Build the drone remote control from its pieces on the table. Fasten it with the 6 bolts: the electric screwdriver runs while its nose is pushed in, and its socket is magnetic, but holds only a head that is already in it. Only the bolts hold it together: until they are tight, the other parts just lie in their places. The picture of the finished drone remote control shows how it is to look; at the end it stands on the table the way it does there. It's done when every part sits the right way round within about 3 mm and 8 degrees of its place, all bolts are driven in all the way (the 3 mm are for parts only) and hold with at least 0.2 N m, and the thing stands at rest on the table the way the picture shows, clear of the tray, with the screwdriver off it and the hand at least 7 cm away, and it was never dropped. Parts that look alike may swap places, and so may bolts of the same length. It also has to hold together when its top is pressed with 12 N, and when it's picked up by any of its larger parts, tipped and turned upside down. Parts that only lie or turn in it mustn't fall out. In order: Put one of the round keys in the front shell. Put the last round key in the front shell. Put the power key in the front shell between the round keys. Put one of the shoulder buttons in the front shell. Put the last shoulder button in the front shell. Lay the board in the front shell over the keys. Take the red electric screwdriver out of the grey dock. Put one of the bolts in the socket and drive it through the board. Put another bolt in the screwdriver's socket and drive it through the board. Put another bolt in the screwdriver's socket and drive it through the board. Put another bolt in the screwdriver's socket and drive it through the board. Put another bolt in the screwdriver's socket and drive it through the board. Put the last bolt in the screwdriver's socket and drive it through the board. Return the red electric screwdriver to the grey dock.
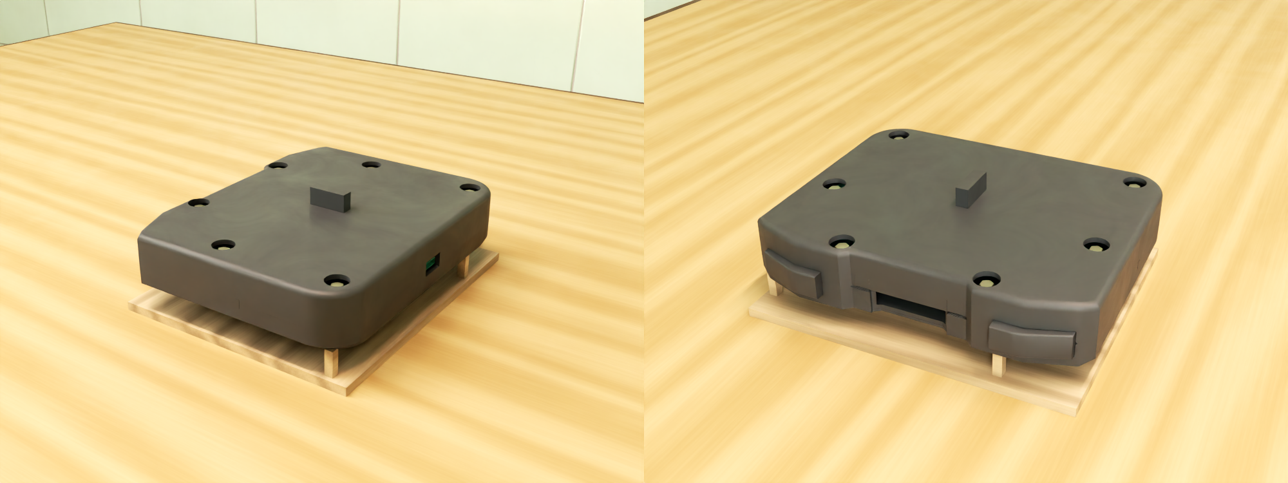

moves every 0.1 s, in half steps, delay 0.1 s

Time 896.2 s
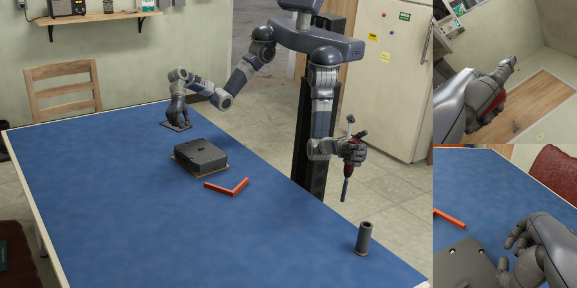C527 R470699676535591478462493408004t517533606i518561607m506543574r490540566l479539560e508697755 L597654550429470437431520569000t569407579i521455588m505467578r489472563l473462572e610716667

R498488509502500500500 L550508432504462497500
R500490510 L545510439504464497500
R500490510 L539510448502470498500
R500490508 L531510460502476498500
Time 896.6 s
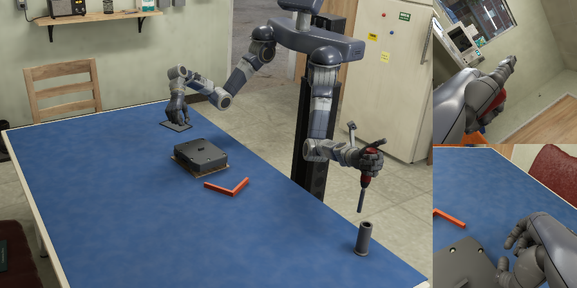C527 R470696677535591479462494408004t517533606i518561607m506543574r490540566l479539560e507696755 L609656535448471419415520548000t569407579i521455588m505467578r489472563l473462572e603711657

R499492506 L523512473502482500500
R499496504502500500500 L510512486502490500500
hold
L502498502
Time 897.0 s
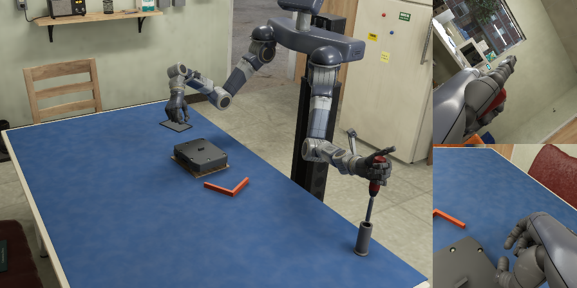C527 R469695678535591479461494408004t517533606i518561607m506543574r490540566l479539560e506695755 L614659527459472413409520536000t569407579i521455588m505467578r489472563l473462572e602709652

L501496504502500500500
hold
L500496502502500500500
hold
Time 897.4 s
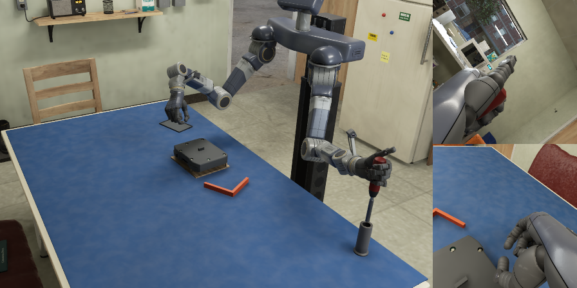C527 R469695678535591480462495408004t517533606i518561607m506543574r490540566l479539560e506695755 L614659527459472413409520536000t569407579i521455588m505467578r489472563l473462572e601708652

hold
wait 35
L500498502
L500502502
L500508500e500498500
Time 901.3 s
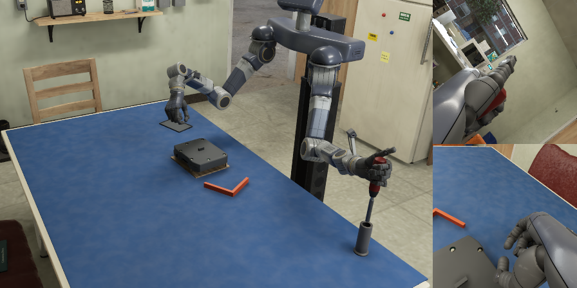C527 R469695678535591480462495408004t517533606i518561607m506543574r490540566l479539560e506695755 L614659527460473413409520536000t569407579i521455588m505467578r489472563l473462572e601708652

L500512500
L500520500502500500500
L504532501
L504544501
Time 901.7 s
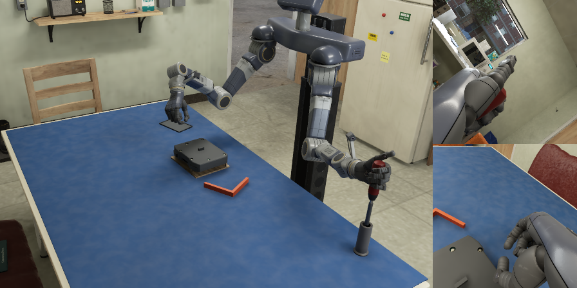C527 R469695678535591480462495408004t517533606i518561607m506543574r490540566l479539560e506695755 L614663527460473413409520536000t569407579i521455588m505467578r489472563l473462572e602709653

L505556503
L503562504
L501558504
L501548504
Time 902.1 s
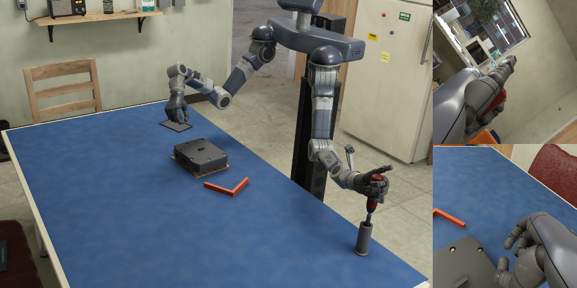C527 R469695678535591480462495408004t517533606i518561607m506543574r490540566l479539560e506695755 L614675526460473412409520536000t569407579i521455588m505467578r489472563l473462572e609711656

L501544504
L503536504
L501524504
L503512504m500499492
